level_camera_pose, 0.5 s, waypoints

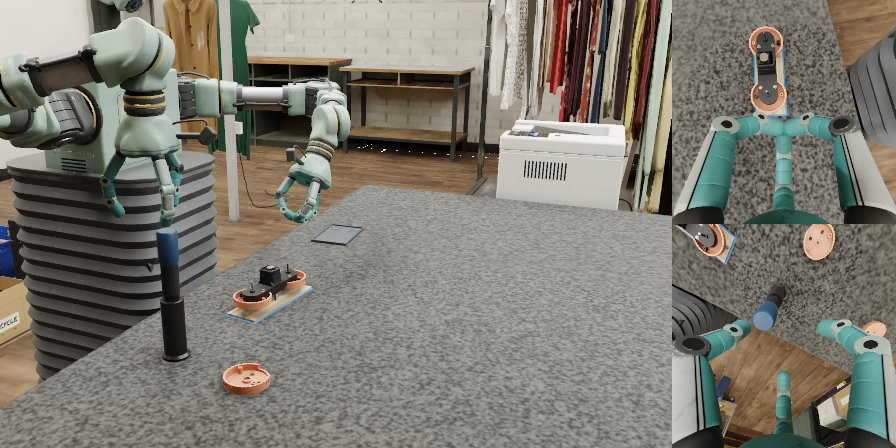R -286 283 996, -3 100 5, -40 4 -91, 84, tips 0 -50 147, 44 25 147, -43 25 147. L -91 418 1376, -34 81 -48, -94 -29 17, 0, tips 0 7 133, 7 -4 133, -6 -4 132. Base. Camera 555, 0 30 96, 100 0 0
R429571499497600505460504409084t500500500i500500500m500500500 L477605594466581452406471517000t500500500i500500500m500500500 B500500500

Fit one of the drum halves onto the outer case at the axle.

R428571497497600506460505409084i500499500 L477605592467582453406471516000t500497497i494504496m504502497 B500398499
